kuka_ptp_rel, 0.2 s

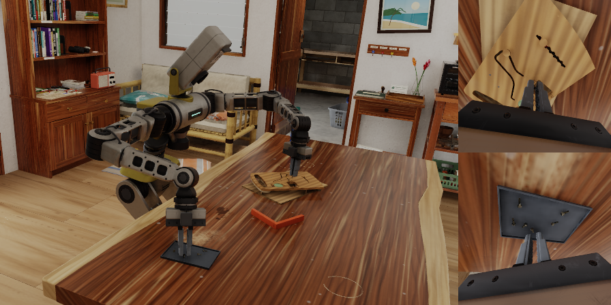R joints 70 90 -80 98 -110 73 -109, 390 -560 26, 18 -30 -94, 85 53 -1, 10. L joints 97 28 -101 79 -79 81 118, 514 120 66, -2 -7 -100, 93 -37 0, 6. Torso joints 284. Base. Camera 888 -1469 669, -37 88 -31, 91 41 6

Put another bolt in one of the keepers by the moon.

R: PTP_REL {A1 -0.49, A2 -0.19, A3 -0.34, A4 -0.09, A5 -0.28, A6 -0.70, A7 0.41}
R: GRIP(9.8)
L: PTP_REL {A1 -0.56, A2 -0.13, A3 -0.23, A4 -0.16, A5 -0.33, A6 -0.56, A7 -0.04}
L: GRIP(0.0)
